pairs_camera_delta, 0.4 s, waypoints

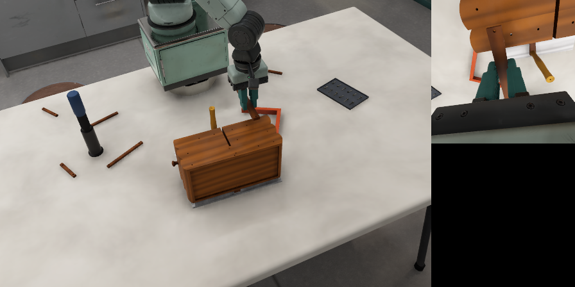R 90 -112 1131, 8 69 72, -95 27 -16, 18. Camera 920, -8 -71 -70

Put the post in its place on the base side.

position x=-49 y=+58 z=-49 rotation rx=-0.1 ry=-0.1 rz=+0.2 grip=-18
